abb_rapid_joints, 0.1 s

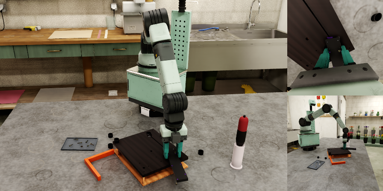R joints -38 59 12 88 -18 35 12, 373 360 66, -1 0 -100, -74 67 0, 41. Camera 1141 840 712, -71 -58 -40, -63 78 0
MoveAbsJ [-38.4,59.1,12.0,88.2,-18.1,34.5,11.7], vmax, fine, tool0;
g_MoveTo 40.5;

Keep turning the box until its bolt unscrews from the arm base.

MoveAbsJ [-37.0,59.6,14.2,87.8,-21.4,35.3,4.1], vmax, fine, tool0;
g_MoveTo 31.0;
